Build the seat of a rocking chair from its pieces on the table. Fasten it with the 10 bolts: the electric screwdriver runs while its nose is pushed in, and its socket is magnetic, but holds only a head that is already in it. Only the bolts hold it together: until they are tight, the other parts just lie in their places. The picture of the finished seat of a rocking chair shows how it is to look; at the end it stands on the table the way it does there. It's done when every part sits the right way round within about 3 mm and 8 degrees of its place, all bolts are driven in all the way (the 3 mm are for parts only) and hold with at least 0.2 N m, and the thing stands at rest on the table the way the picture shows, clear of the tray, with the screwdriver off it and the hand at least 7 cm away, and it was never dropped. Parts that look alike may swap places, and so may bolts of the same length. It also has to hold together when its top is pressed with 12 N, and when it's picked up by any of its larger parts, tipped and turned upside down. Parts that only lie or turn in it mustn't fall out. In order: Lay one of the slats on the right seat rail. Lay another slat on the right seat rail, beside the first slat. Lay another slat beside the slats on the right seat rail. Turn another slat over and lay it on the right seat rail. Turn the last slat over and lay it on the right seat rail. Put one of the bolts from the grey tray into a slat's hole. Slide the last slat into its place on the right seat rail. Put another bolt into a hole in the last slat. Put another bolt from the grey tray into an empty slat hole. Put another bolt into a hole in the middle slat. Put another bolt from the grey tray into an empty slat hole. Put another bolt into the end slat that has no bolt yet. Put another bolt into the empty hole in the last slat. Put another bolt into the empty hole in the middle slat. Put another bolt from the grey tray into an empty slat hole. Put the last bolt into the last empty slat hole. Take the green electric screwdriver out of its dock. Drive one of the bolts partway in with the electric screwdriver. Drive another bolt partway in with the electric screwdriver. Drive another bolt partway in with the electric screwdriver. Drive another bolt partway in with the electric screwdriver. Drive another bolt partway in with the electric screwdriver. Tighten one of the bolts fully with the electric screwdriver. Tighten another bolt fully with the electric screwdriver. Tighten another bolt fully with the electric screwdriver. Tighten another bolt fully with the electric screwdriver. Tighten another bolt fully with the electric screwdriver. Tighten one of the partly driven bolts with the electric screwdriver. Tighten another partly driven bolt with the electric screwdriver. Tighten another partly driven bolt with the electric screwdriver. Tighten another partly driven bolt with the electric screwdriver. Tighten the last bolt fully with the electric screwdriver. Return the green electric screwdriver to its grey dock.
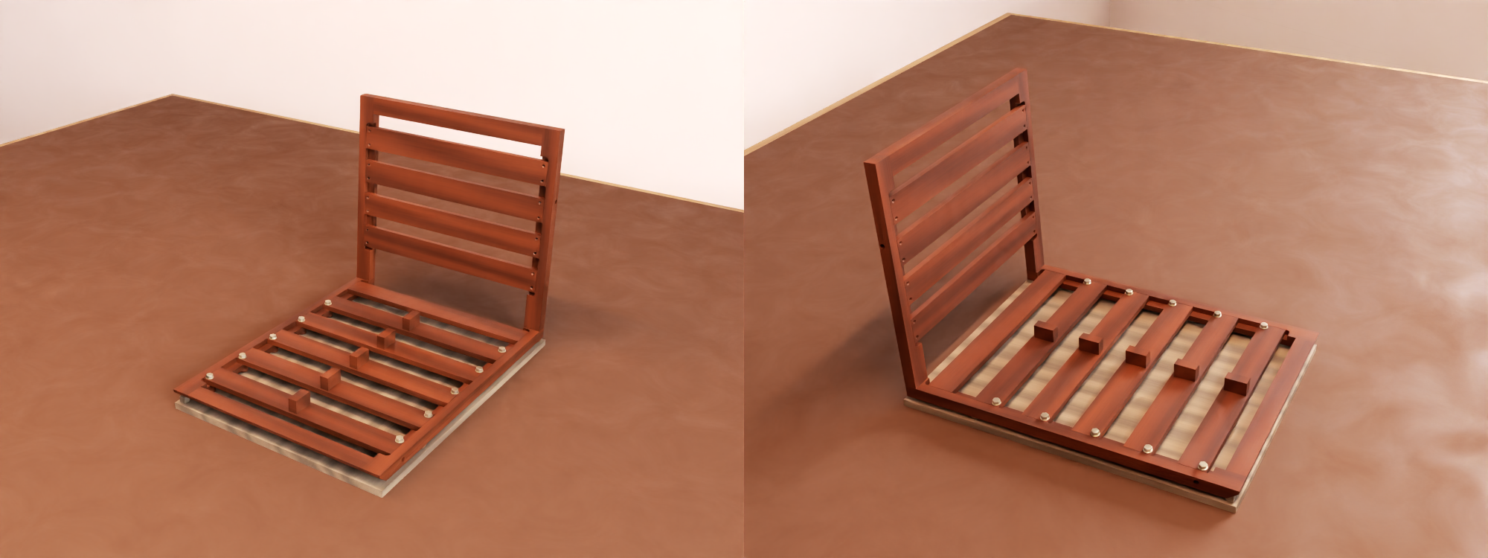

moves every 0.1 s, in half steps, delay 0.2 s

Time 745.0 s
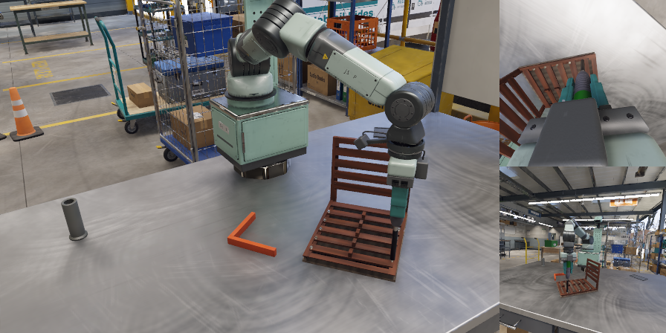C527 R570627441501600500459500409030e514538493

hold
hold
R500502500
R501502503
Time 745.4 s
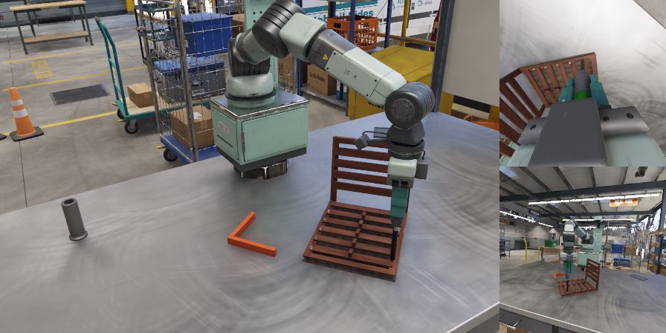C527 R570627441501600500460501409030e514538493

hold
hold
hold
R501504498
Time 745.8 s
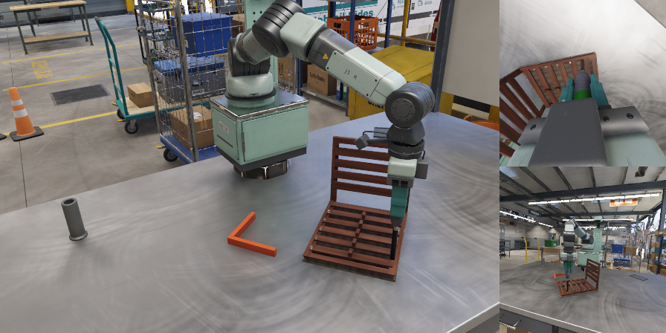C527 R570627441501600500459500409030e514538493

hold
R500506500
R500508500
hold
